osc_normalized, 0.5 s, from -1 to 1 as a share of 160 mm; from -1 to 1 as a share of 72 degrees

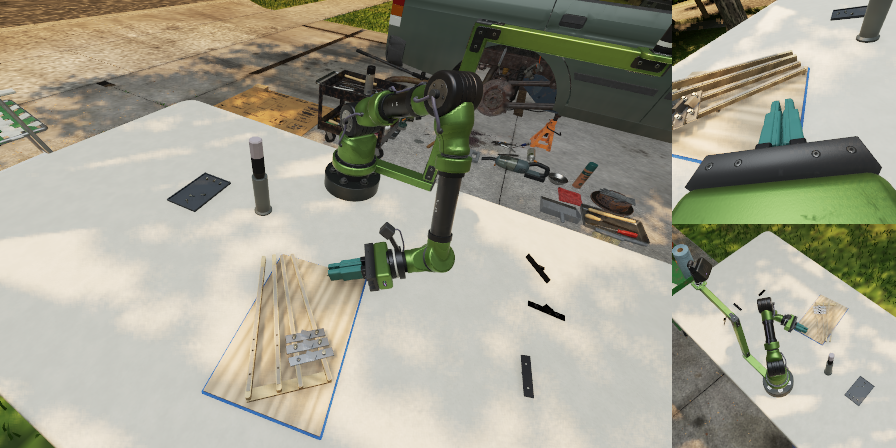R 343 121 23, 42 -84 -34, -90 -44 0, 6. Camera 721 275 562, -66 -29 -69, -47 88 8

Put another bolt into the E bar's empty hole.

[0.008, -0.003, 0.136, 0.025, -0.026, -0.013, 1.00]
